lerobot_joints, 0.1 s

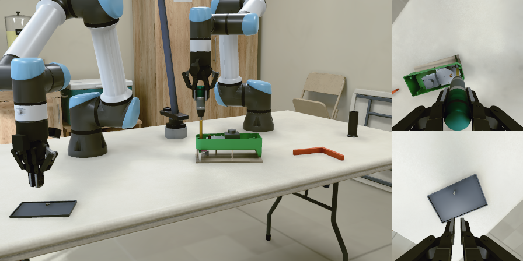R joints -42 21 103 125 90 10, 576 -710 98, 0 -1 -100, 79 62 -1, 10. L joints 46 14 90 103 90 1, 363 -91 242, 0 1 -100, -71 -71 0, 33. Camera 1699 -909 452, -84 50 -21, 51 86 0
{"right_j1.pos": -42.3, "right_j2.pos": 21.1, "right_j3.pos": 103.2, "right_j4.pos": 124.5, "right_j5.pos": 90.1, "right_j6.pos": 9.6, "right_grip.pos": 12, "left_j1.pos": 46.3, "left_j2.pos": 13.6, "left_j3.pos": 90.2, "left_j4.pos": 103.2, "left_j5.pos": 89.9, "left_j6.pos": 1.3, "left_grip.pos": 38}

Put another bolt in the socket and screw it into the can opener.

{"right_j1.pos": -42.1, "right_j2.pos": 21.3, "right_j3.pos": 101.1, "right_j4.pos": 122.5, "right_j5.pos": 90.1, "right_j6.pos": 4.0, "right_grip.pos": 12, "left_j1.pos": 46.3, "left_j2.pos": 13.6, "left_j3.pos": 90.4, "left_j4.pos": 103.4, "left_j5.pos": 89.9, "left_j6.pos": 1.3, "left_grip.pos": 27}
